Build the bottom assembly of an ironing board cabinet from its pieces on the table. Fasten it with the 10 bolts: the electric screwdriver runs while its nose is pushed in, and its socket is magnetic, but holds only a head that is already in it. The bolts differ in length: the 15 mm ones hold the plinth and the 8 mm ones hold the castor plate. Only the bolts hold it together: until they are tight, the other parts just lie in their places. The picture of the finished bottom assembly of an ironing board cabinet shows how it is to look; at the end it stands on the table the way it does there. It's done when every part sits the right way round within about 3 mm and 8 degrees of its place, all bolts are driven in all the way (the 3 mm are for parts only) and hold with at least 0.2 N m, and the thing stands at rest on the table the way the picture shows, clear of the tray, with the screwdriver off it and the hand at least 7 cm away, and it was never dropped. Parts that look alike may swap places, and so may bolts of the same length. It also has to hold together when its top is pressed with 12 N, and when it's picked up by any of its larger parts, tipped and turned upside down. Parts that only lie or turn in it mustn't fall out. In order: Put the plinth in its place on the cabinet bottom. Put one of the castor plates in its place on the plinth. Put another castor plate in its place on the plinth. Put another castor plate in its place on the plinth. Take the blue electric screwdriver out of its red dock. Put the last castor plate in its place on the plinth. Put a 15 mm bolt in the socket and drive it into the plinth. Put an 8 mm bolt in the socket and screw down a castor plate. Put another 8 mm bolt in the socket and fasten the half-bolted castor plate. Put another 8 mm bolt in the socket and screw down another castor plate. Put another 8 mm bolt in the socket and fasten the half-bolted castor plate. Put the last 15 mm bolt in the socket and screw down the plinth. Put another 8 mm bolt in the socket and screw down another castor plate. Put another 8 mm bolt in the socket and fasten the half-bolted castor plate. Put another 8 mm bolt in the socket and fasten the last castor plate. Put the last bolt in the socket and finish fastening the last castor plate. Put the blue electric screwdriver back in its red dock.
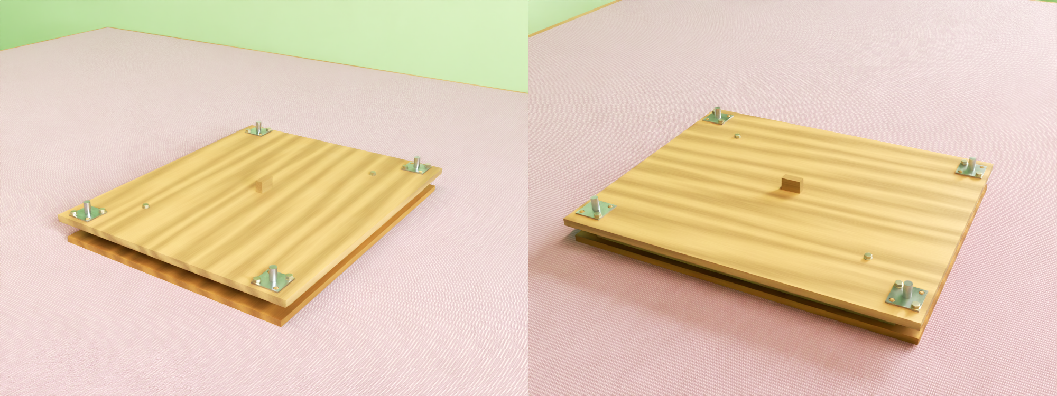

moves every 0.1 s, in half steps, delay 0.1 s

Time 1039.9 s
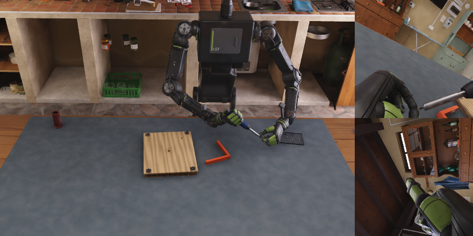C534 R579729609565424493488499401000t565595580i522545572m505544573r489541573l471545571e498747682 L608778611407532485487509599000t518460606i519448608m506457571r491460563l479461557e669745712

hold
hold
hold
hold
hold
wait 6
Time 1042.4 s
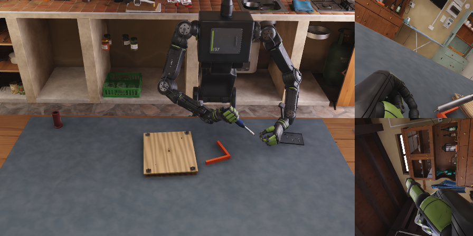C534 R572726611570429488483501401000t565595580i522545571m505544573r489541573l471545571e486747688 L608778611407532485487509599000t518460606i519448608m506457571r491460563l479461557e669745712

R443480530505518523500m500500495
R443482530506518525500
R445484529507520524500
R444484527507520524500
R446484526506520525500e461490563
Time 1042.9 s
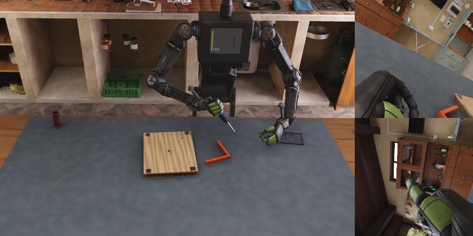C534 R558723618580447470466501406000t565595580i522545571m505544573r489541573l471545571e472746706 L608778611407532485487509599000t518460606i519448608m506457571r491460563l479461557e669745712

R448488522507518526500 Lt500501500i500499500m500500501r500500501l500500501
R447492521508520525500 L492496502497502499500t500502500i500496500m500500502r500500502l500500502
R447494521506520525500 L482490504498506497500t499503501i499494500m500500502
R449498520506520525500 L471480506497512495500m500500502r500500502
R448502515507520526500 L458472504496516493500t500502500
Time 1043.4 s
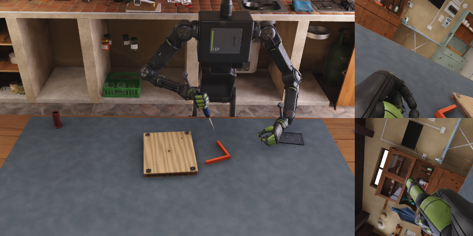C534 R543721623583470453450497413000t565595580i522545571m505544573r489541573l471545571e463741720 L605777612407534487490510599000t517462606i519444608m506457573r491460565l478461559e670744710

R449508512507518526500 L444466508496520493500t500501500e521478461
R452518510508518525500 L432456508495526491500
R459528509506518522500 L427450507494528490500
R466536506504514518500 L427450507493528488500
R477538505504510514500 L432454508494526490500
